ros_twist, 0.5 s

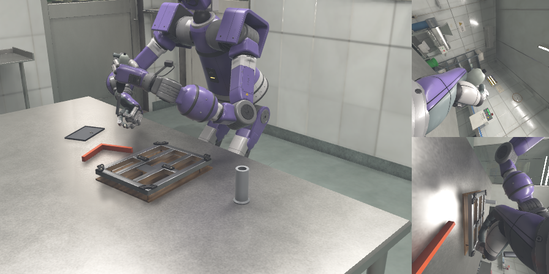R 525 23 98, 76 31 -57, -38 93 0, 0, tips 17 40 106, 19 53 108, 6 44 70, -10 41 63. L 530 17 350, -22 -92 33, -97 20 -11, 0, tips 35 -65 102, 20 -39 66, 6 -38 66, -10 -35 60. Base. Camera 1412 1287 636, -67 -65 -35, -69 72 -1

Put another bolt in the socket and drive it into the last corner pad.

right_twist: {linear: {x: 0.000, y: 0.000, z: 0.000}, angular: {x: 0.00, y: 0.00, z: 0.00}}
right_gripper: {position: 0.000}
right_thumb: {thumb_x: 0.000, thumb_y: 0.000, thumb_z: 0.000}
right_index: {index_x: 0.000, index_y: 0.000, index_z: 0.000}
right_middle: {middle_x: 0.000, middle_y: 0.000, middle_z: 0.000}
right_ring: {ring_x: 0.000, ring_y: 0.000, ring_z: 0.000}
left_twist: {linear: {x: 0.016, y: -0.054, z: 0.010}, angular: {x: -0.02, y: 0.00, z: -0.03}}
left_gripper: {position: 0.000}
left_thumb: {thumb_x: 0.000, thumb_y: 0.000, thumb_z: 0.000}
left_index: {index_x: 0.000, index_y: 0.000, index_z: 0.000}
left_middle: {middle_x: 0.000, middle_y: 0.000, middle_z: 0.000}
left_ring: {ring_x: 0.000, ring_y: 0.000, ring_z: 0.000}
cmd_vel: {linear: {x: 0.000, y: 0.000}, angular: {z: 0.000}}
